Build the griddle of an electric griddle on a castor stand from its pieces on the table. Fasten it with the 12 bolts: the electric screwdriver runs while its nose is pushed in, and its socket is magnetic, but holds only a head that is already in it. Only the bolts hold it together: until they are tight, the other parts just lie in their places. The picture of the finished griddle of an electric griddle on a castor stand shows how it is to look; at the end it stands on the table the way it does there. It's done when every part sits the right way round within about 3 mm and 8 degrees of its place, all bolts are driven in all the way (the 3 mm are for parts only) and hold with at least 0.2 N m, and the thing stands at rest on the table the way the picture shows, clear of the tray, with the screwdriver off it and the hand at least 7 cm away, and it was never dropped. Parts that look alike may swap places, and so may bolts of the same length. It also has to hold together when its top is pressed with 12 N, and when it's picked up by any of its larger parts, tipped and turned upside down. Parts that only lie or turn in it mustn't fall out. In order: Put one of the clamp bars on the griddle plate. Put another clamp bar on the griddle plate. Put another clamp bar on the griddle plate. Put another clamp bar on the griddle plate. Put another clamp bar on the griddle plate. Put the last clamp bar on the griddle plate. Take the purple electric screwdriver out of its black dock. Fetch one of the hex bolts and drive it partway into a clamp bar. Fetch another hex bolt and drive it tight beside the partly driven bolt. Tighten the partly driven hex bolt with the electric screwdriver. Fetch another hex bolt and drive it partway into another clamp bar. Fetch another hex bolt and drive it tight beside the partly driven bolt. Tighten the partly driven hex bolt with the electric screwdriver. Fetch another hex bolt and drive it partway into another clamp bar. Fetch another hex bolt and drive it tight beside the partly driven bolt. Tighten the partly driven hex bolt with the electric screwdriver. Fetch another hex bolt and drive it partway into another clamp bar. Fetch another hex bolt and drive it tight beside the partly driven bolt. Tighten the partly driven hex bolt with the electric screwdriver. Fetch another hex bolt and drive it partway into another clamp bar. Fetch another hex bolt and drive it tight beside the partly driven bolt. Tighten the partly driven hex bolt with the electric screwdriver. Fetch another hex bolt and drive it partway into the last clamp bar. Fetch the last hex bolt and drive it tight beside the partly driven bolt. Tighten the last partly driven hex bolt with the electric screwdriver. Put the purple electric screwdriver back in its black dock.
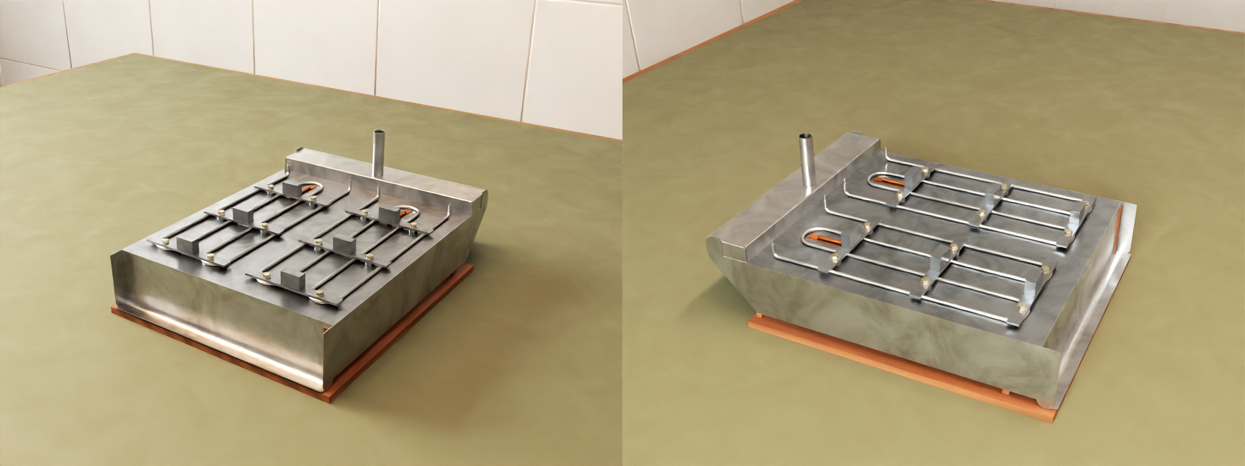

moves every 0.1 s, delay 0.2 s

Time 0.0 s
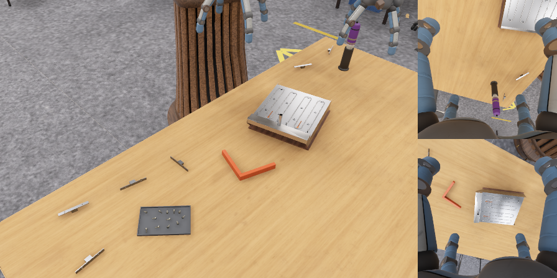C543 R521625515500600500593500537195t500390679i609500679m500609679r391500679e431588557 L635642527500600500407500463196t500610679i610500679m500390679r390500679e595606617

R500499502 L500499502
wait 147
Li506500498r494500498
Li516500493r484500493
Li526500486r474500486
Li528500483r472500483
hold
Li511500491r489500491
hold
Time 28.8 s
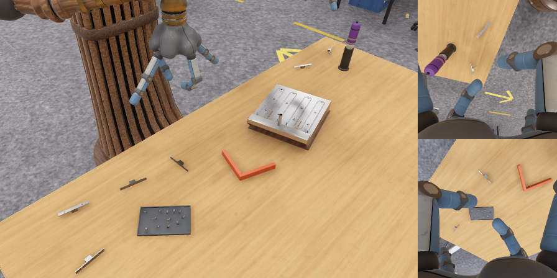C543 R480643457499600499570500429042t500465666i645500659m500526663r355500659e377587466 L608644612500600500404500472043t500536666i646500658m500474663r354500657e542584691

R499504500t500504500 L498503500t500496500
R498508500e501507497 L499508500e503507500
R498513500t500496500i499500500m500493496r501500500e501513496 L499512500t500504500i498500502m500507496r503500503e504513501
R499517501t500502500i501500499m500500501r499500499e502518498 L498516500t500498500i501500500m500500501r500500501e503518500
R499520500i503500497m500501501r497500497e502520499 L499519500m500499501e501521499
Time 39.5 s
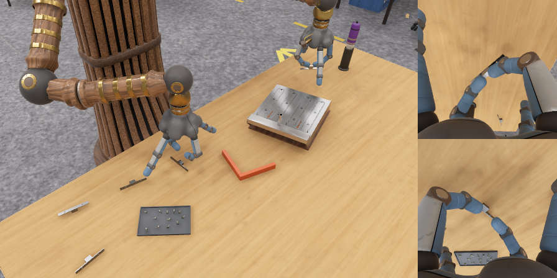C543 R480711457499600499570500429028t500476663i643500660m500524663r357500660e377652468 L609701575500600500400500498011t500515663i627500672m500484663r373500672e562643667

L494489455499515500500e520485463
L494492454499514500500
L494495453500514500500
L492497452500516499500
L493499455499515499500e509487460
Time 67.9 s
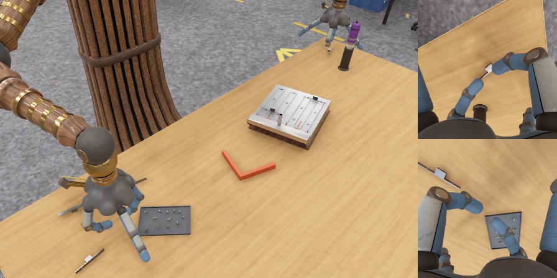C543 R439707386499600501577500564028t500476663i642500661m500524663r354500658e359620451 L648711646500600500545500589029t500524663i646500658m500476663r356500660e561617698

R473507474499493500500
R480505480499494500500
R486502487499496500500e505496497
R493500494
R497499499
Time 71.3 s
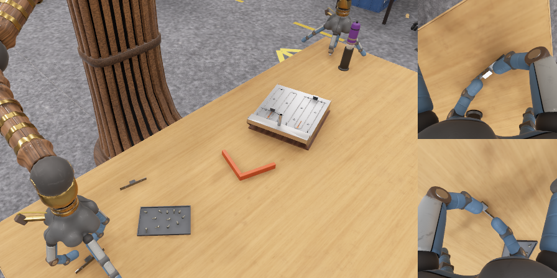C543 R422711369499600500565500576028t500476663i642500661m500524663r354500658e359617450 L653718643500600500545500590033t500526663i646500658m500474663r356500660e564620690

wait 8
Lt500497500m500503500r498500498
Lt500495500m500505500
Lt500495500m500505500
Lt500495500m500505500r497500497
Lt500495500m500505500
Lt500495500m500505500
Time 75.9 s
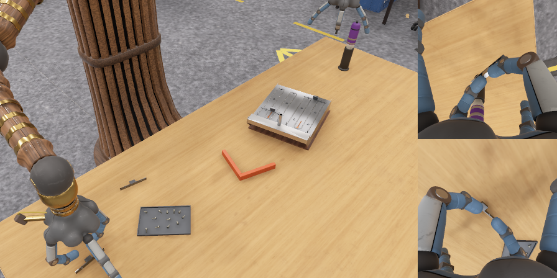C543 R422711369499600500565500576028t500476663i642500661m500524663r354500658e359618450 L649684635501600500536499593011t500515663i627500671m500484664r374500671e566605698

L483466467500489501500
L483471465500489501500
L483476463500489501500e513492484
L483482461499488501500
L483487459499487501500
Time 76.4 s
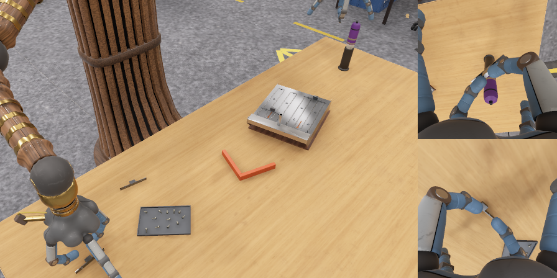C543 R422711369499600500565500576028t500476663i642500661m500524663r354500658e359617450 L642665618500600500518500598011t500515663i627500671m500484664r374500671e570597694

L482492459499487501500e514499477
L481496458500487500500
L481498456500486500500
L481500455499486501500
L481503457499486501500e512505470
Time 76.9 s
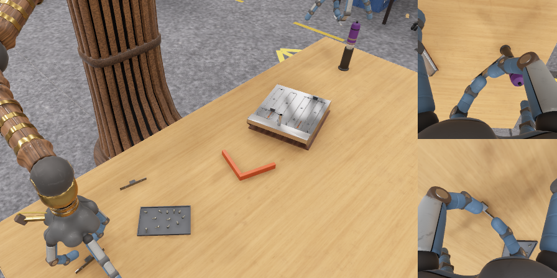C543 R422711369499600500565500576028t500476663i642500661m500524663r354500658e359618450 L632659596500600500493500600011t500515663i627500671m500484664r374500671e576596684

L481507458499487501500
L482510459499487500500
L481513459500487500500e510511467
L481513458500487500500
L481514458499487500500
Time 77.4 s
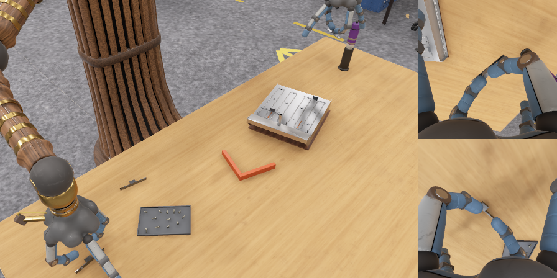C543 R422711369499600500565500576028t500476663i642500661m500524663r354500658e359617450 L622661572499600499467501594011t500515663i627500671m500484664r374500671e582600669

L480516460499487500500e505512466
L480519461499487500500
L481519460499487500500
L481521460499487501500e501514463
L482522462499488500500
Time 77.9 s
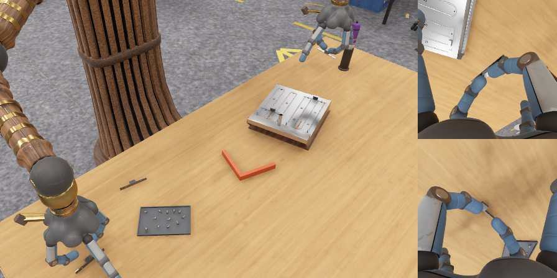C543 R422711369499600500565500576028t500476663i642500661m500524663r354500658e359617450 L612671549499600499444500583011t500515663i627500671m500484664r374500671e585606651

L483522464499489500500
L483522465499489500500
L484522465499488500500
L484523465499489500500e494511464
L485522467499490500500
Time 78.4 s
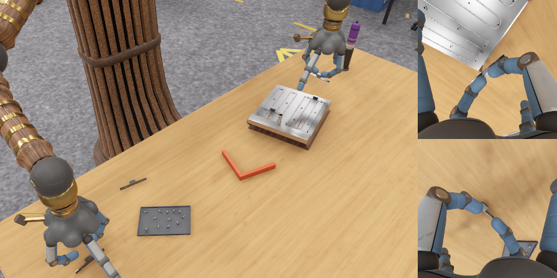C543 R422711369499600500565500576028t500476663i642500661m500524663r354500658e359617450 L602683527498600498426500567011t500514663i627500671m500484664r374500671e584615632

L488521473500491499500
L491519481499493499500
L495512490
L498506497499499500500
L500502500
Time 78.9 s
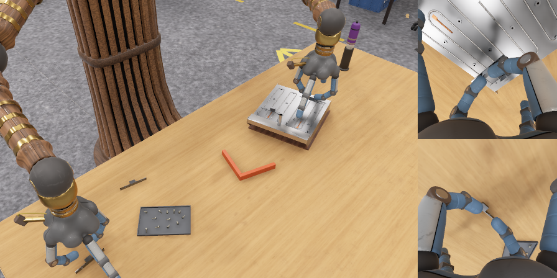C543 R421712369499600500565500576028t500476663i642500661m500524663r354500658e359617450 L595695510499600498415500552011t500514663i627500671m500484664r374500671e580621616

hold
hold
hold
hold
hold
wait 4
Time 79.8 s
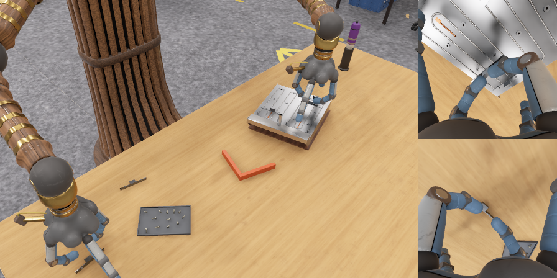C543 R421711369499600500565500576028t500476663i642500661m500524663r354500658e359617450 L594697509499600498414500551011t500514663i627500671m500484664r374500671e580622615

L500500501
L500501501
L499503500
L498506499
L497508499
L497507499
L498506499
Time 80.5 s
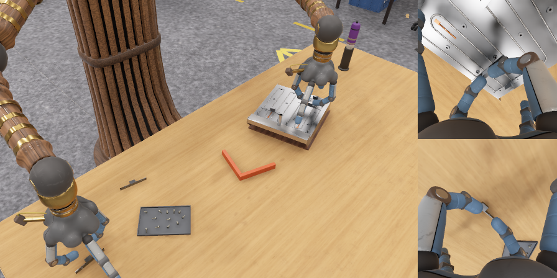C543 R421711369499600500565500576028t500476663i642500661m500524663r354500658e359617450 L594699509498600498414500551011t500514663i627500671m500484664r374500671e579623614

L499505500
L500504501
L500502501e501498496
L500501501
hold
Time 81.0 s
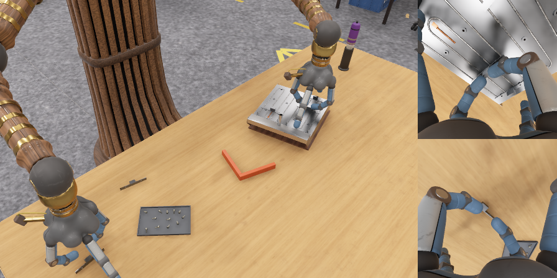C543 R421711369499600500565500576028t500476663i642500661m500524663r354500658e359617450 L593703508499600498414500551011t500515663i627500671m500484663r374500671e578624613

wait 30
Lt500498498m500504497
Lt500499499m500501499
Lt500501500m500499500
Lt500502500m500498500
Lt500503500m500497500
Lt500503500m500497500
Lt500507500i508500495m500493500r491500495
Lt500507500i513500492r486500491
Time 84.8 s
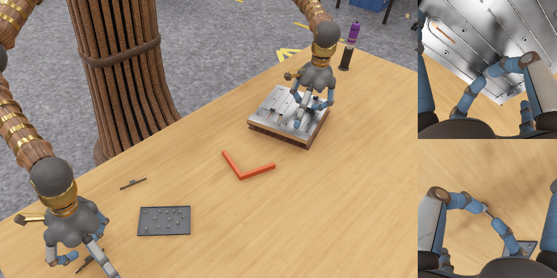C543 R421711369499600500565500576028t500476663i642500661m500524663r354500658e359618450 L593703508499600498414500551013t500516663i627500671m500483663r374500671e579624613

Li513500491r485500490
Li510500492r490500492
Li505500495r494500495
Li508500493r498500498
Lr495500496
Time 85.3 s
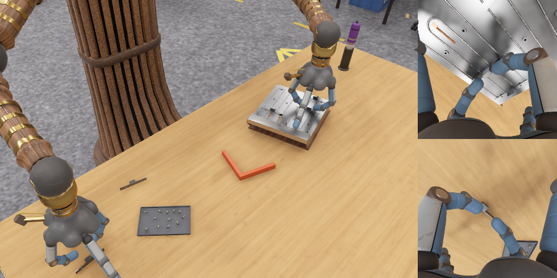C543 R421711369499600500565500576028t500476663i642500661m500524663r354500658e359618450 L593703508499600498414500551028t500524663i639500663m500476663r357500660e578624613

Li505500496
L499498501i502500498
L499494501r499500499
L500489502
L503485506500499500500
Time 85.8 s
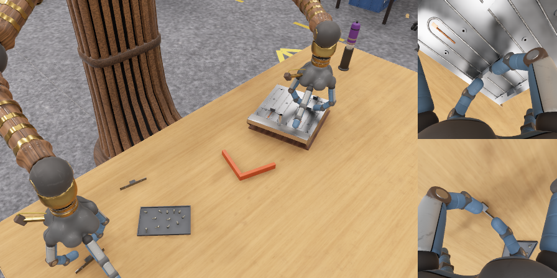C543 R421711369499600500565500576028t500476663i642500661m500524663r354500658e359618450 L593703508499600498414500551029t500524663i645500658m500476663r354500658e579624613

L507482511500497500500
L514479520500493500500
L519479529500490500500e506492521
L520480534501490501500
L521481535501489501500
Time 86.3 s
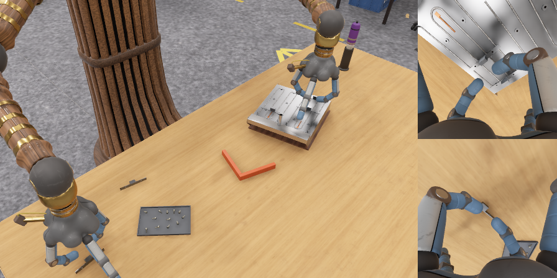C543 R421711369500600500565500576028t500476663i642500661m500524663r354500658e359618450 L596694512499600498412500547029t500524663i646500657m500476663r354500658e580621618

L522480535501488500500e504493524
L524479536501488500500
L523480537501488501500
L522482538500488501500e501493524
L522483538500488500500
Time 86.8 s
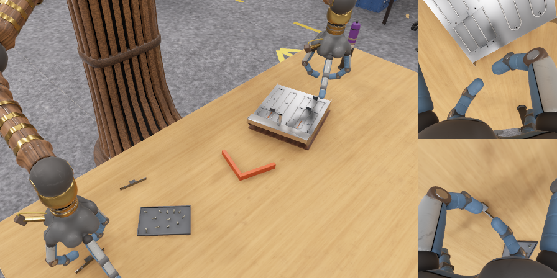C543 R421711369500600500565500576028t500476663i642500661m500524663r354500658e359618450 L608683531500600498404500527029t500524663i646500657m500476663r354500658e583618634

L523484538501487500500
L523485537501487500500e501492519
L524484536501488500500
L523484535501488500500
L522485534501488500500
